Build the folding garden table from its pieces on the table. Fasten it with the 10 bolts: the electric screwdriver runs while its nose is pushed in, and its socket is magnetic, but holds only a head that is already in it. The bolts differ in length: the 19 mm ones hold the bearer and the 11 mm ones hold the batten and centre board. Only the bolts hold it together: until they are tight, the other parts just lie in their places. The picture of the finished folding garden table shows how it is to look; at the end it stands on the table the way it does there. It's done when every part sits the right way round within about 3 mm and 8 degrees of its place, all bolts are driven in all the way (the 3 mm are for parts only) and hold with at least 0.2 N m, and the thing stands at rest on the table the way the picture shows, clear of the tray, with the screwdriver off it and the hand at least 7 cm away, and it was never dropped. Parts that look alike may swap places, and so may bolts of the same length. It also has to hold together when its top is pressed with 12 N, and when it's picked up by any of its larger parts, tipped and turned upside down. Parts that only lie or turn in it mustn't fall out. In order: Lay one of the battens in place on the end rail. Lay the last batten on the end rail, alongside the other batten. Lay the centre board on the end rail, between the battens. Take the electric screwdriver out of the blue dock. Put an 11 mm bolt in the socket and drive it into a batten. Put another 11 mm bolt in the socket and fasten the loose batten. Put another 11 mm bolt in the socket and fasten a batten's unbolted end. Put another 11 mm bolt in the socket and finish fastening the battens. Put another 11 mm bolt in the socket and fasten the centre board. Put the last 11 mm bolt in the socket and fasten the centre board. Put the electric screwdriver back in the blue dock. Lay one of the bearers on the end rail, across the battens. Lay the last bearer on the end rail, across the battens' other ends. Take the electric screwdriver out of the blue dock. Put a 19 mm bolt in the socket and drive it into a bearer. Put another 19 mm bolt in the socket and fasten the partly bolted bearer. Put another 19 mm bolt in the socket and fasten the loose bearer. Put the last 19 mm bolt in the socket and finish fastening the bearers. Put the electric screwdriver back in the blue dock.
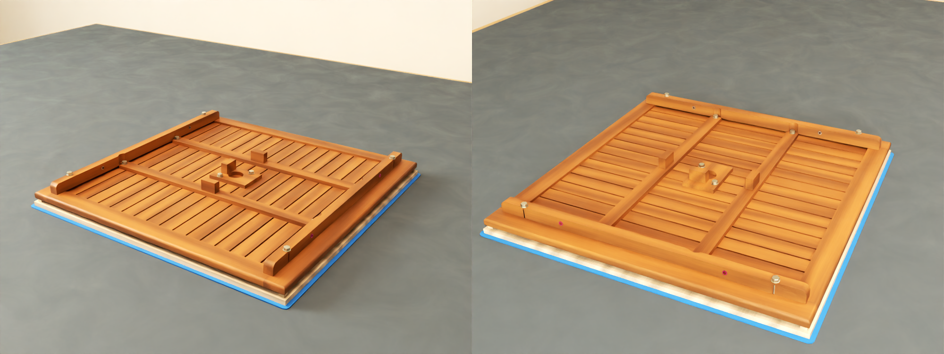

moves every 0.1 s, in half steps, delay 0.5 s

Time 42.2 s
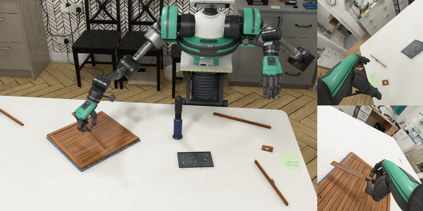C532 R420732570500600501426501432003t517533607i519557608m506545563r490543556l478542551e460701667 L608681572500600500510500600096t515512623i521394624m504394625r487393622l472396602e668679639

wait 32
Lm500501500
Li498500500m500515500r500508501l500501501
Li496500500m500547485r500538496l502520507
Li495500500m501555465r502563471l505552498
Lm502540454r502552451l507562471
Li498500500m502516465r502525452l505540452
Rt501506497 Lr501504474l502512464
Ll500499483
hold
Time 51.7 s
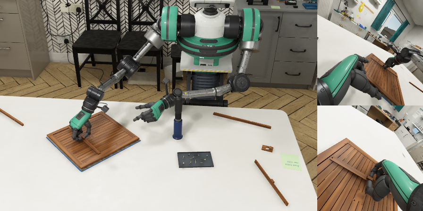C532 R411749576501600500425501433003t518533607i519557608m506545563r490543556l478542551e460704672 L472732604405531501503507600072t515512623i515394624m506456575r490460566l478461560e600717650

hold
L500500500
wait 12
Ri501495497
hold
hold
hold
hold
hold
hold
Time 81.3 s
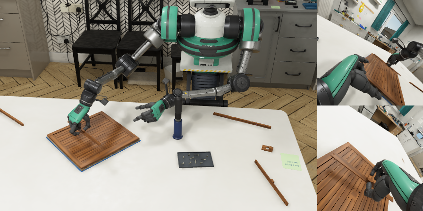C532 R411741576500600504431503427011t517528607i517565608m506543574r490540566l479539559e458701671 L473733604405531501503507600072t515512623i515394624m506456575r490460566l478461560e600717650

Rt500500501
hold
hold
hold
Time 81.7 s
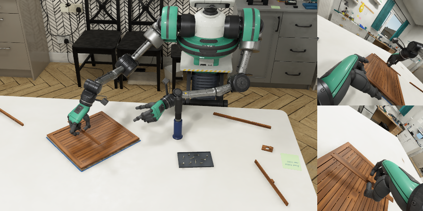C532 R411741576500600504431503427012t517527606i517565608m506543574r490540566l479539559e458701671 L473733604405531501503507600072t515512623i515394624m506456575r490460566l478461560e600717650

hold
hold
hold
hold
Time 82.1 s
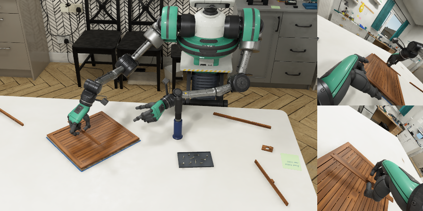C532 R411741576500600504431503427012t517527606i517565608m506543574r490540566l479539559e458701671 L473733604405531501503507600072t515512623i515394624m506456575r490460566l478461560e600717650

hold
hold
hold
Rt501500500
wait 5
Rt499500499
hold
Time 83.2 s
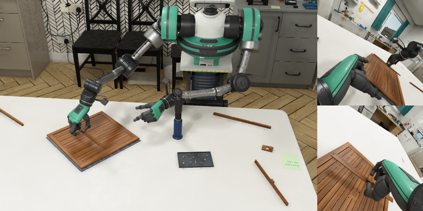C532 R411741576500600504431503427012t518527607i517565608m506543574r490540566l479539559e458701671 L473733604405531501503507600072t515512623i515394624m506456575r490460566l478461560e600717650

hold
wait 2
Rt500500501
hold
hold
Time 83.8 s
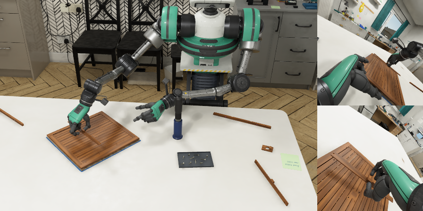C532 R411741576500600504431503427012t517527606i517565608m506543574r490540566l479539559e458701671 L473733604405531501503507600072t515512623i515394624m506456575r490460566l478461560e600717650

hold
hold
hold
hold
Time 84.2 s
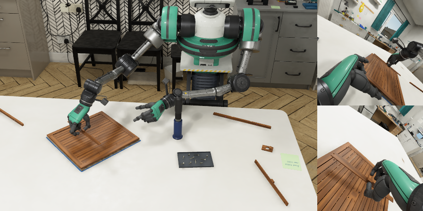C532 R411741576500600504431503427012t517527606i517565608m506543574r490540566l479539559e458701671 L473733604405531501503507600072t515512623i515394624m506456575r490460566l478461560e600717650

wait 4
Rt500499499
hold
hold
Rt501500500
hold
hold
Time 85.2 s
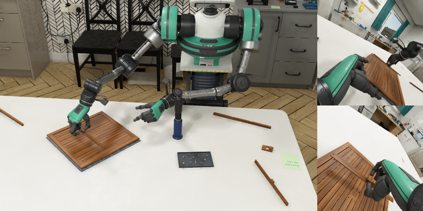C532 R411741576500600504431503427012t517527607i517565608m506543574r490540566l479539559e458701671 L473733604405531501503507600072t515512623i515394624m506456575r490460566l478461560e600717650

hold
hold
Rt499500501
hold
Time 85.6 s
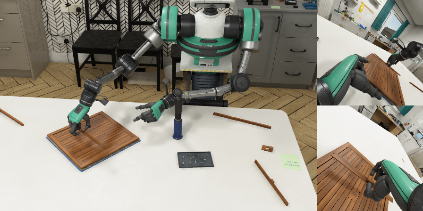C532 R411741576500600504431503427013t518527606i517565608m506543574r490540566l479539559e458701671 L473733604405531501503507600072t515512623i515394624m506456575r490460566l478461560e600717650

hold
hold
Rt500501500
hold
Rt500501499
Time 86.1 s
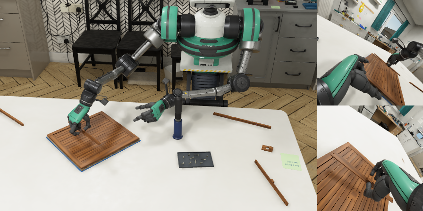C532 R411741576500600504431503427012t518527607i517565608m506543574r490540566l479539559e458701671 L473733604405531501503507600072t515512623i515394624m506456575r490460566l478461560e600717650

hold
Rt500500499
hold
hold
hold
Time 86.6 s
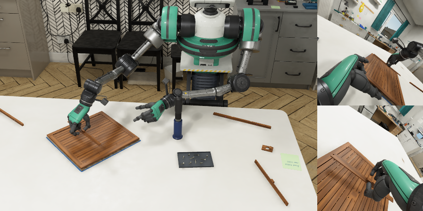C532 R411741576500600504431503427012t517527607i517565608m506543574r490540566l479539559e458701671 L473733604405531501503507600072t515512623i515394624m506456575r490460566l478461560e600717650

hold
Rt500499501
hold
hold
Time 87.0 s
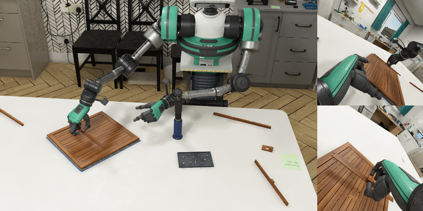C532 R411741576500600504431503427011t517528606i517565608m506543574r490540566l479539559e458701671 L473733604405531501503507600072t515512623i515394624m506456575r490460566l478461560e600717650

hold
hold
hold
hold
hold
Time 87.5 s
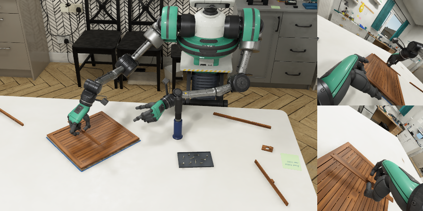C532 R411741576500600504431503427012t517527607i517565608m506543574r490540566l479539559e458701671 L473733604405531501503507600072t515512623i515394624m506456575r490460566l478461560e600717650

hold
Rt500500499
hold
hold
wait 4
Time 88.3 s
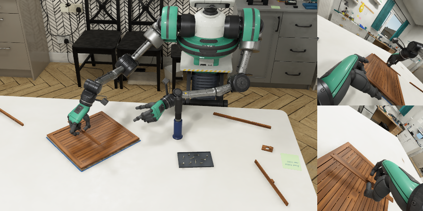C532 R411741576500600504431503427012t517527606i517565608m506543574r490540566l479539559e458701671 L473733604405531501503507600072t515512623i515394624m506456575r490460566l478461560e600717650

Rt500500501
hold
hold
hold
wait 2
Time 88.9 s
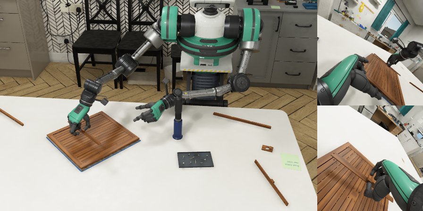C532 R411741576500600504431503427012t517527606i517565608m506543574r490540566l479539559e458701671 L473733604405531501503507600072t515512623i515394624m506456575r490460566l478461560e600717650

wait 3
R500500500t501500499
R500502500
R500506500499500502500
R500510500498502503500
R498514499
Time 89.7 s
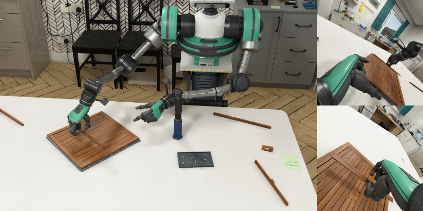C532 R411741576500600504431503427012t517527607i517565608m506543574r490540566l479539559e458701671 L473733604405531501503507600072t515512623i515394624m506456575r490460566l478461560e600717650

R499516497498502503500t499500500
R499518497500502504500
R501518498500502504500
R501518498500502504500
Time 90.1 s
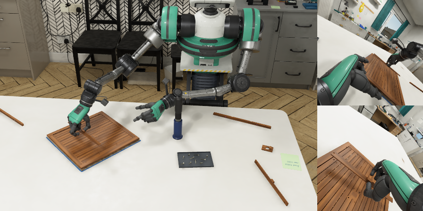C532 R411741576500600504431503427012t518527606i517565608m506543574r490540566l479539559e458701671 L473733604405531501503507600072t515512623i515394624m506456575r490460566l478461560e600717650

R500518500498502503500t500500501
R498516499498502503500
R498510499
R499506497501500503500
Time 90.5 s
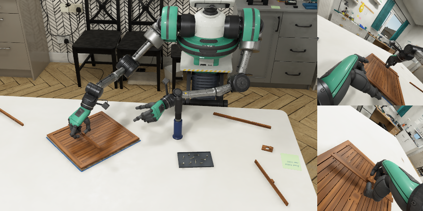C532 R410745576498600503430501428012t517527606i517565608m506543574r490540566l479539559e459703672 L473733604405531501503507600072t515512623i515394624m506456575r490460566l478461560e600717650

hold
hold
hold
hold
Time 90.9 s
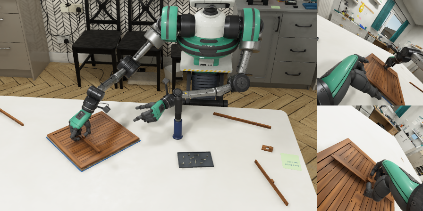C532 R410748576495600502429498429012t517527607i517565608m506543574r490540566l479539559e459704672 L473733604405531501503507600072t515512623i515394624m506456575r490460566l478461560e600717650

Rt500499499
hold
hold
hold
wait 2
